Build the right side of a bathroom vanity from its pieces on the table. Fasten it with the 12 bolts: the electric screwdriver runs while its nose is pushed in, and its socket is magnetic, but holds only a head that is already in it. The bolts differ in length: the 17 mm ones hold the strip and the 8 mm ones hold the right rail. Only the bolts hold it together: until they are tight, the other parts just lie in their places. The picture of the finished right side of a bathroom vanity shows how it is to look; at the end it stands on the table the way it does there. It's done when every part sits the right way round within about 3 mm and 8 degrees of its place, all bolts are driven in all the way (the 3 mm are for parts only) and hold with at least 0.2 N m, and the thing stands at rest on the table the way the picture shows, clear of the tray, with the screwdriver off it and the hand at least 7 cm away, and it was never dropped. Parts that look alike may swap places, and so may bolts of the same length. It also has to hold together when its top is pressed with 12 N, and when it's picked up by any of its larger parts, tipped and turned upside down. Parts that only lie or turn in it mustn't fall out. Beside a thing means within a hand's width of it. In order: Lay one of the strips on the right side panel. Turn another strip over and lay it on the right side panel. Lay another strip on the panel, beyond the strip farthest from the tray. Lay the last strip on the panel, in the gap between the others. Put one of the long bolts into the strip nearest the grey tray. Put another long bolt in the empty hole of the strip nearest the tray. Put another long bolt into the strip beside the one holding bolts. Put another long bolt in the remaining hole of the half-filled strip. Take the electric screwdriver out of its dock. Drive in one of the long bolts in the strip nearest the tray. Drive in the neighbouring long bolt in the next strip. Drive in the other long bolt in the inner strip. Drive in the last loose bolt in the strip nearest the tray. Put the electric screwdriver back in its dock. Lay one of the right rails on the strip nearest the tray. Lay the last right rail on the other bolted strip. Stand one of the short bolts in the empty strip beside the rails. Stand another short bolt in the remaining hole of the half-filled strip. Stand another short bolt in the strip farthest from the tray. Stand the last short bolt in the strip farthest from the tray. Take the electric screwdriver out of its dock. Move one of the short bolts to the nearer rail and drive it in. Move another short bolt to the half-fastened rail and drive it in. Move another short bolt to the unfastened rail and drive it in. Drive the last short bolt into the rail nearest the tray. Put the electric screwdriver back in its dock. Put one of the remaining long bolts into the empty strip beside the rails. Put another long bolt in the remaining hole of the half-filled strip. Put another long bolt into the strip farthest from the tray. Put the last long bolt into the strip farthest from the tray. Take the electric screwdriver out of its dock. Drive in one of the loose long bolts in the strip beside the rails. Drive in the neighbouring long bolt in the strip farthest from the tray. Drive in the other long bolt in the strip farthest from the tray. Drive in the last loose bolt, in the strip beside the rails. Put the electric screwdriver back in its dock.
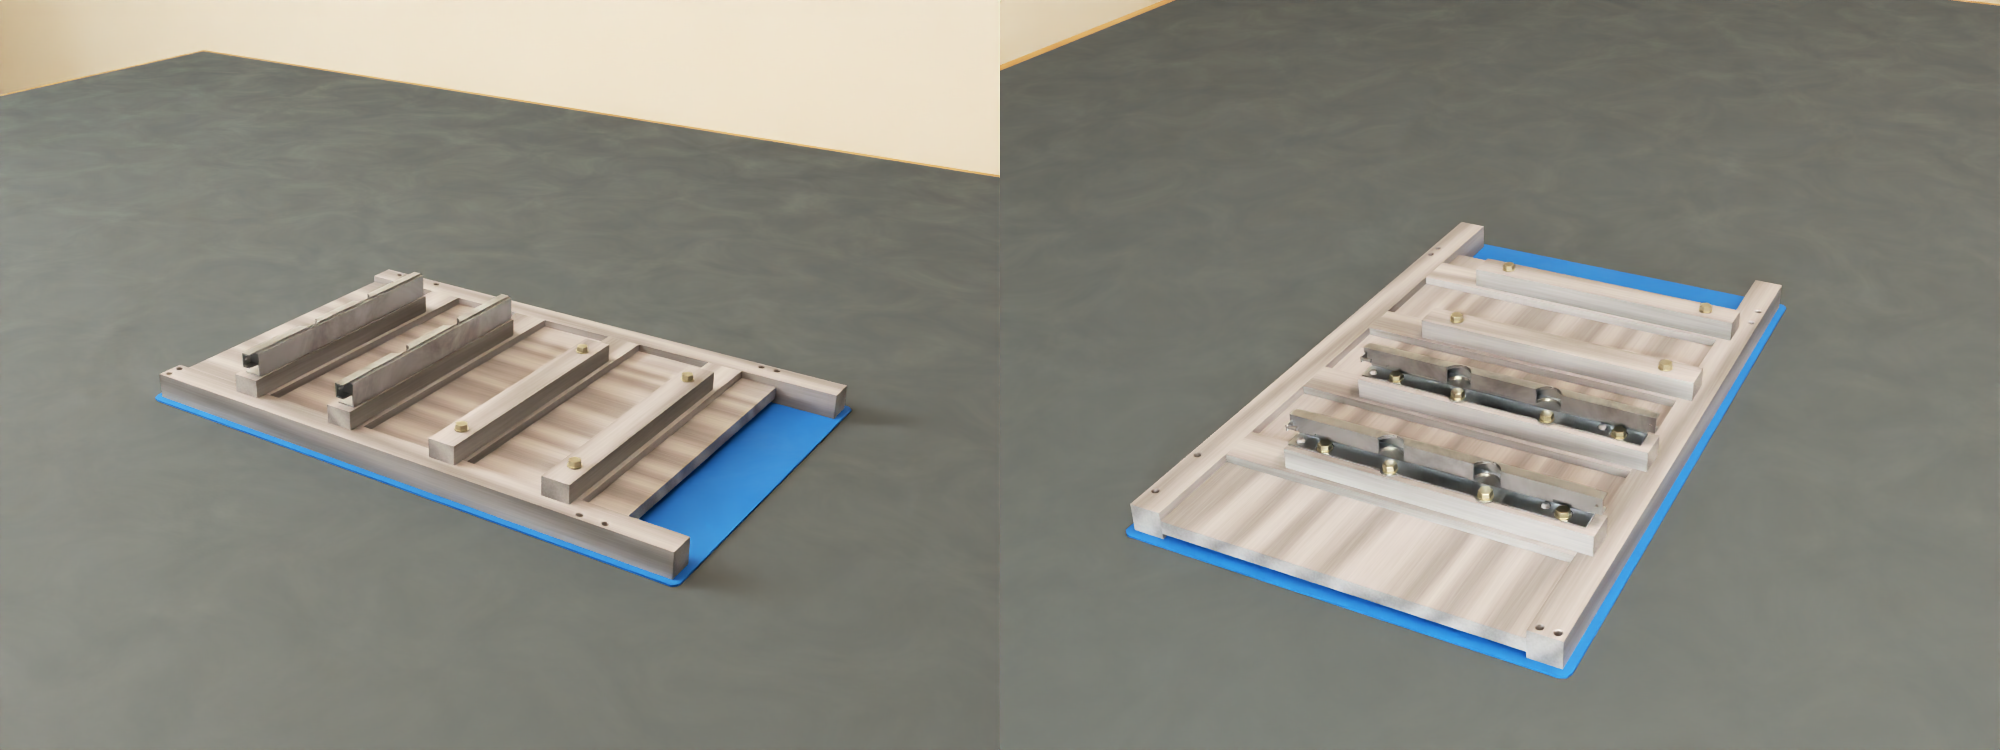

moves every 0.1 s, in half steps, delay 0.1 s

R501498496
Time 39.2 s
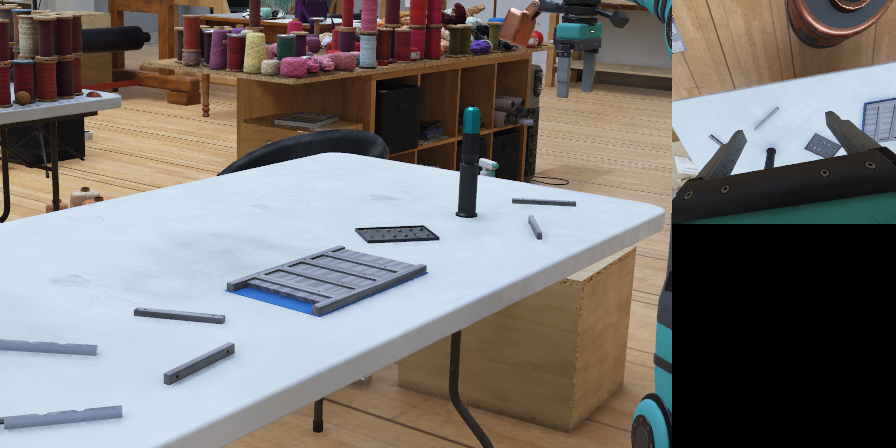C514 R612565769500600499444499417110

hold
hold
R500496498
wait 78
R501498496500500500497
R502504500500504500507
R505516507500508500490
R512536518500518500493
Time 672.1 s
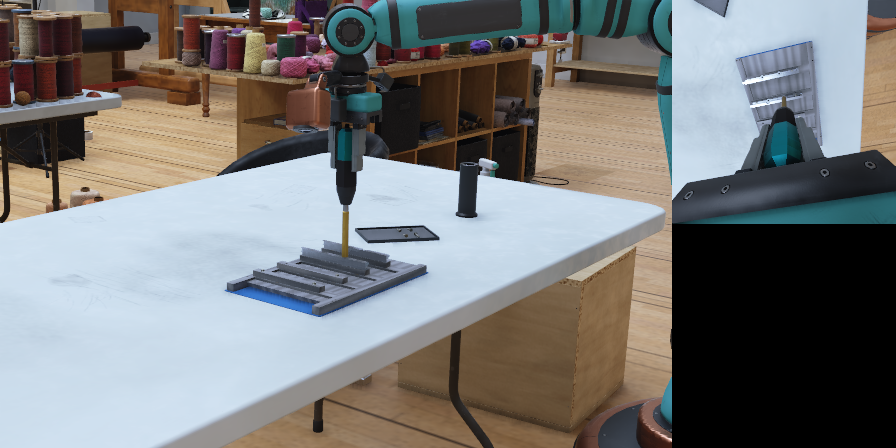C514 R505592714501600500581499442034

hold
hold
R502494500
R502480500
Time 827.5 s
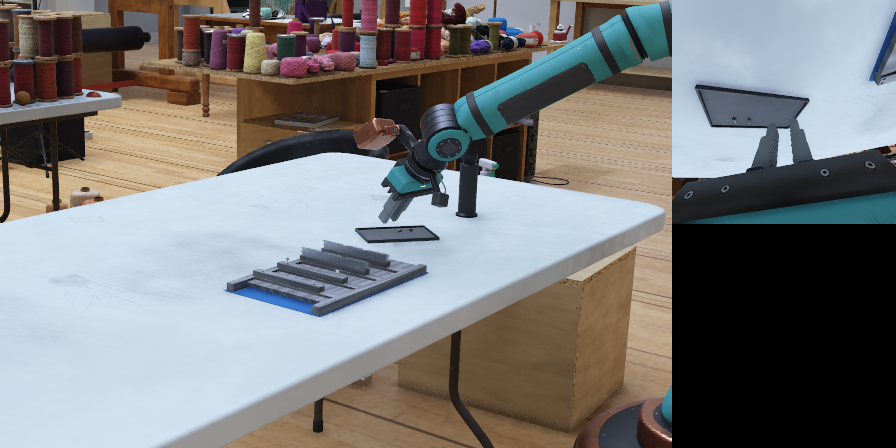C514 R528630779460580546425500434014

R563512582538560518500
R549522564530546513500
R530528543521530507500
R515524522
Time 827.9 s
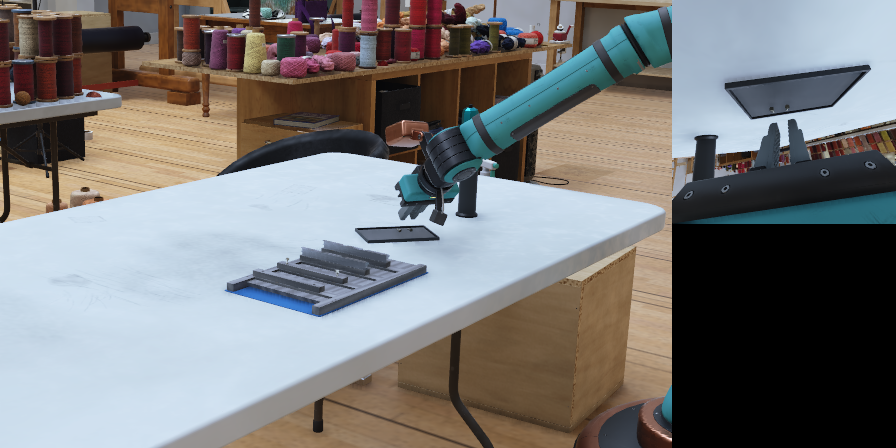C514 R538632792471565570408500461013

hold
hold
R502500500502502500500
hold
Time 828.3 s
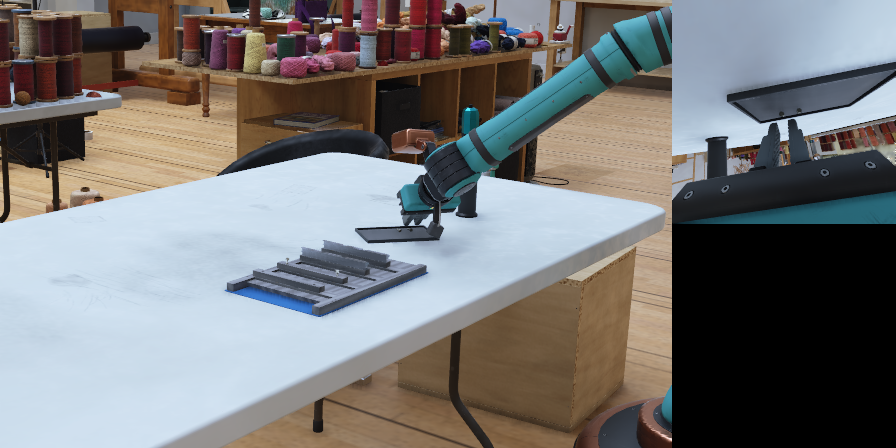C514 R539635795474561575405500467013

hold
hold
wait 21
R502502498
R500506498
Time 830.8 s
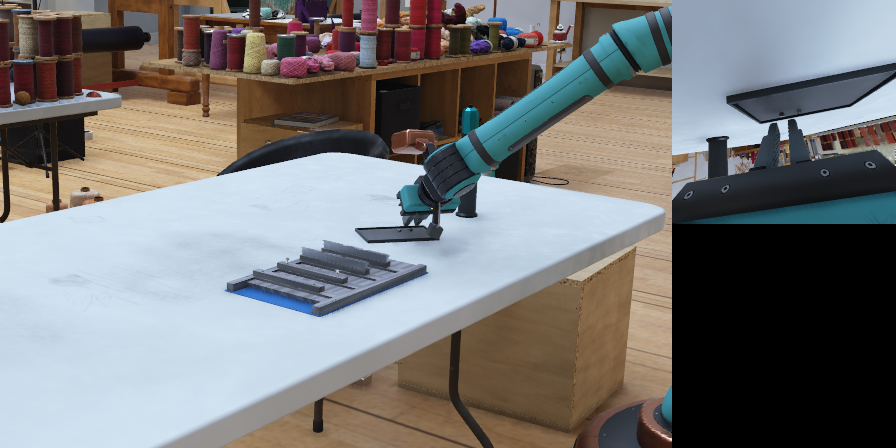C514 R539635795475561575405500468013

R500508498
R500508498
R502508498
R502506498
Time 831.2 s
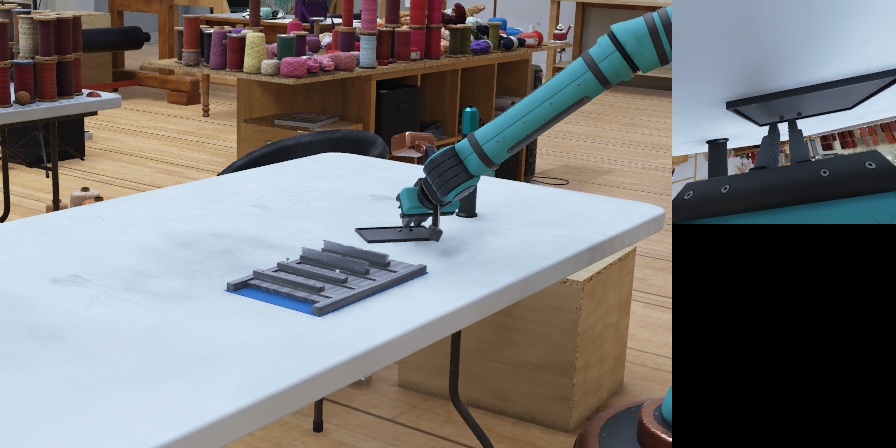C514 R539636795475561575405500468013

hold
hold
hold
R502498500500500500487
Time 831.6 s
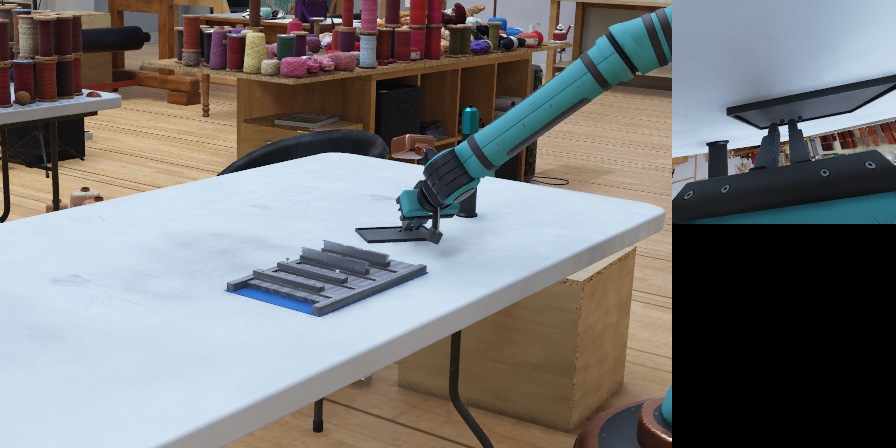C514 R539637794475561575405500468013

hold
hold
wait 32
R500482498500498500500
R499466494498496500500
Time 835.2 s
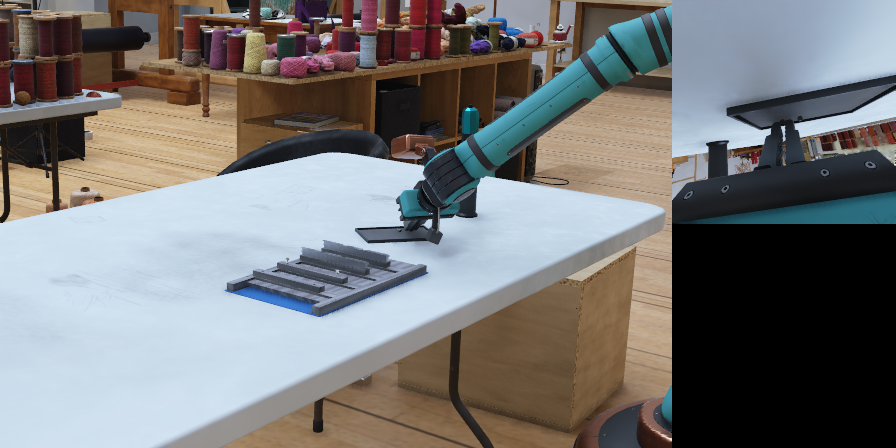C514 R539637795475561575405500468006

R488450472490486497500
R473444448483474493500
R458448415473460488500
R445456391466450483500
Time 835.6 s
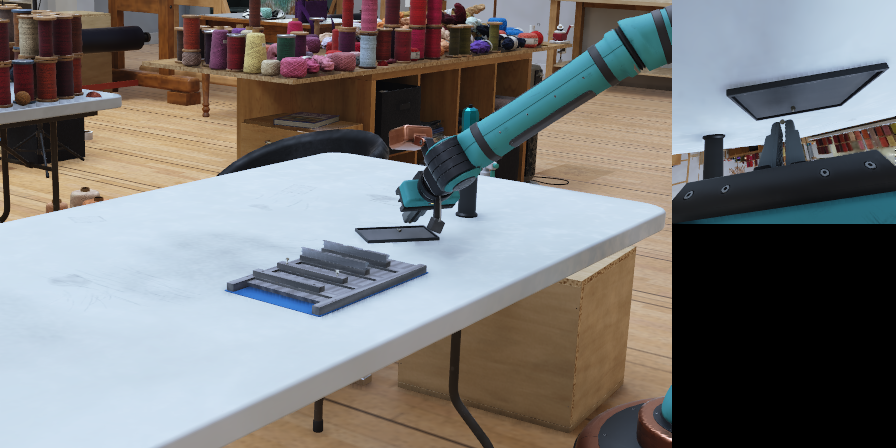C514 R538632791472564571407501463006

R438462374463442478500
R435468365463438474500
R436470361466436471500
R437470361468436467500
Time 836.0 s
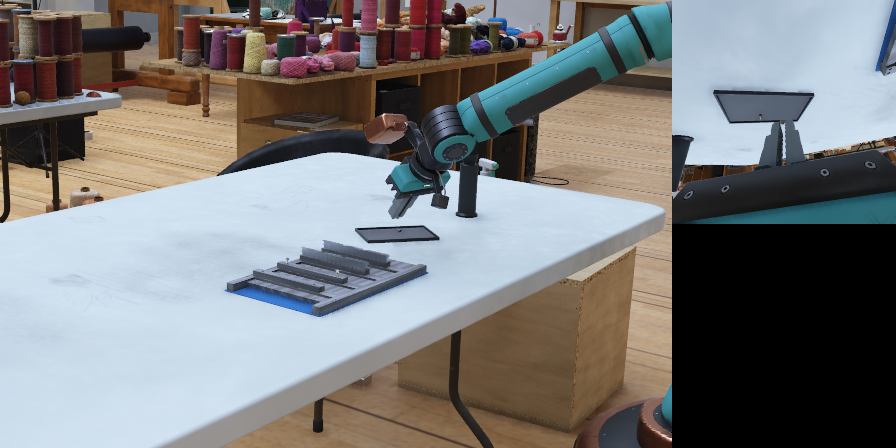C514 R529626773464579549421503438006

R439472364471434461500
R443474364476434458500
R445478365478434456500
R447482363480436455500
